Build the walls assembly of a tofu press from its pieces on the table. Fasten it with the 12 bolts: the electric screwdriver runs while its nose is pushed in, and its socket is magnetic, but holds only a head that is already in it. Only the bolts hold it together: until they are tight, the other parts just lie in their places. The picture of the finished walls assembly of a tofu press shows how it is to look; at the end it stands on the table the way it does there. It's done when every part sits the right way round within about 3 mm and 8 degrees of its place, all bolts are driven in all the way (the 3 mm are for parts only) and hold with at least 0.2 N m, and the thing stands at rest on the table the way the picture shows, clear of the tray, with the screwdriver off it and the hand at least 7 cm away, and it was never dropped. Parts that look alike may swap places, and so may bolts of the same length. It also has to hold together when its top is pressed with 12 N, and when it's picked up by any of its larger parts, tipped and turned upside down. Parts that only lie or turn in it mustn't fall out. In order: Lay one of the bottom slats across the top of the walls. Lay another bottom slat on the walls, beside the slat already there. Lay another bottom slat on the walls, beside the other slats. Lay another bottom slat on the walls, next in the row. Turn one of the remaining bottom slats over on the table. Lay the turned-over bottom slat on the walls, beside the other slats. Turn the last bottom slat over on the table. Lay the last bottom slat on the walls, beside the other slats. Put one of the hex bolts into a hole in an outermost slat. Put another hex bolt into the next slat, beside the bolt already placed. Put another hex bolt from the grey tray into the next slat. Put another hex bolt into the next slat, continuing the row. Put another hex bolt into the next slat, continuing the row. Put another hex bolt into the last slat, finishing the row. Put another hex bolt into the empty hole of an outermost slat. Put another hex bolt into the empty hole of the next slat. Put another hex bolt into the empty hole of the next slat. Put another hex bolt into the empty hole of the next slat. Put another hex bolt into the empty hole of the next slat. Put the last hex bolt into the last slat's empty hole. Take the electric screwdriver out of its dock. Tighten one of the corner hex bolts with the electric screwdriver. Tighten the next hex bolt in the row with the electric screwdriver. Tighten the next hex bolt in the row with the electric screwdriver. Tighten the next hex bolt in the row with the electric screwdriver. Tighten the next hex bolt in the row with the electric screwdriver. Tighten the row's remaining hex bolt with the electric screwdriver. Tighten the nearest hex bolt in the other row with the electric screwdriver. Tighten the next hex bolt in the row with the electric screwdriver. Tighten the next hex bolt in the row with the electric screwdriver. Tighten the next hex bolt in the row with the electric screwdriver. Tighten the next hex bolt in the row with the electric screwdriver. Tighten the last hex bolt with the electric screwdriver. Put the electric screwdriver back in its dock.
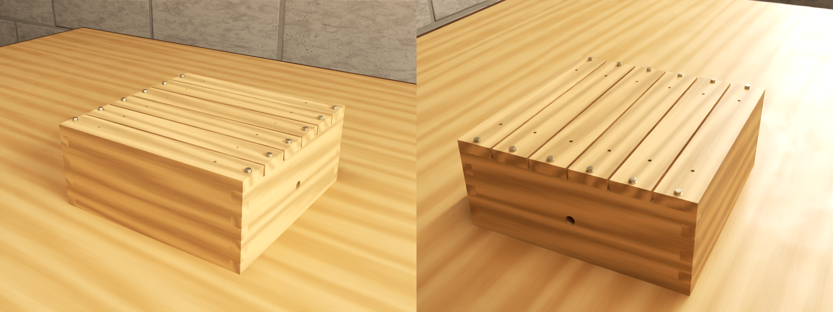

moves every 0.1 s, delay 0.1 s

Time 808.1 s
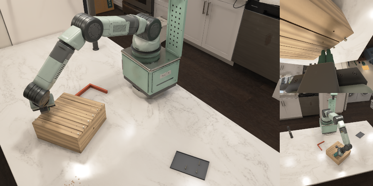C538 R390700473482582555406502466006e448607489

hold
hold
hold
hold
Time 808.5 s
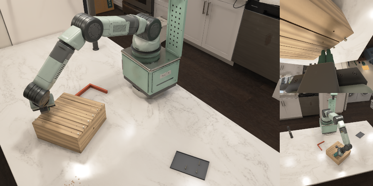C538 R390700473482582555406502466006e448607489

hold
hold
hold
hold
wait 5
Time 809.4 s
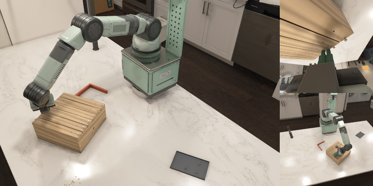C538 R390700473482582555406502466006e448607489

hold
hold
hold
hold
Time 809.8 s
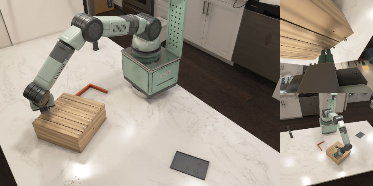C538 R390700473482582555406502466006e448607489

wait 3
R501502500
R500500501
R500497501
hold
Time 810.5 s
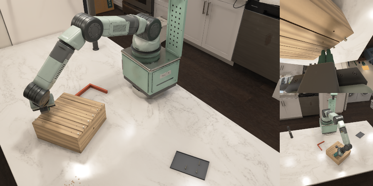C538 R390700473482582555406503466006e448607489

R500498500
hold
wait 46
R500501500
R500502500
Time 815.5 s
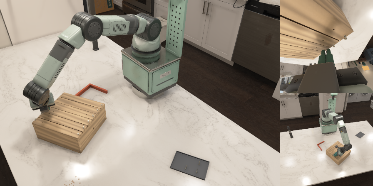C538 R390699473483582555406503466006e448606490

R500503500
R500502500
R500502500
R500502500
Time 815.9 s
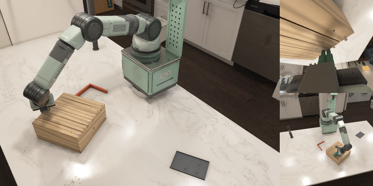C538 R390700473483582555406503466006e448607490

R500503500
hold
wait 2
R501502500
hold
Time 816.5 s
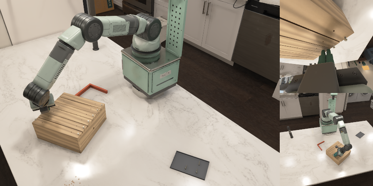C538 R390700473483582555406503466006e448607489

hold
hold
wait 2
Re504501496
hold
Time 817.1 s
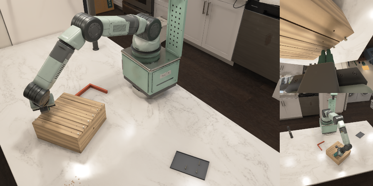C538 R390700473482582555406502466006e448607489

hold
hold
hold
hold
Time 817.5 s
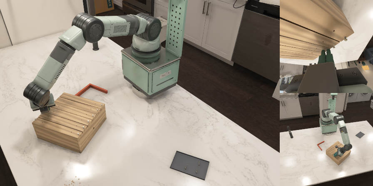C538 R390700473482582555406502466006e449607488

hold
hold
hold
hold
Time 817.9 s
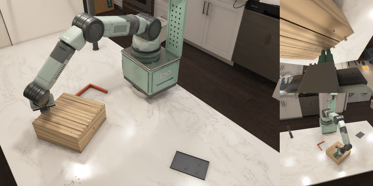C538 R390700473482582555406502466006e449607488

hold
hold
hold
hold
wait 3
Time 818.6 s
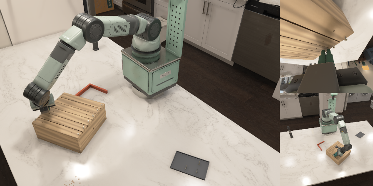C538 R390700473482582555406502466006e449607488

hold
hold
hold
hold
hold
